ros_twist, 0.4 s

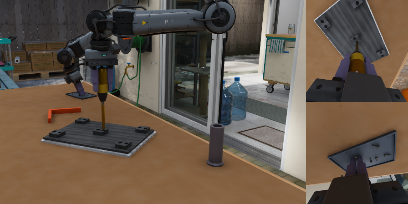R 263 -484 19, -37 -7 -93, 20 -98 0, 7. L 292 132 177, 0 0 -100, -100 -9 0, 35. Base. Camera 517 1144 400, -36 -90 -26, -93 37 1

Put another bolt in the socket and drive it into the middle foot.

right_twist: {linear: {x: 0.000, y: 0.000, z: 0.000}, angular: {x: 0.00, y: 0.00, z: 0.00}}
right_gripper: {position: 0.009}
left_twist: {linear: {x: 0.005, y: -0.004, z: -0.002}, angular: {x: 0.00, y: 0.00, z: 0.00}}
left_gripper: {position: 0.026}
cmd_vel: {linear: {x: 0.000, y: 0.000}, angular: {z: 0.000}}
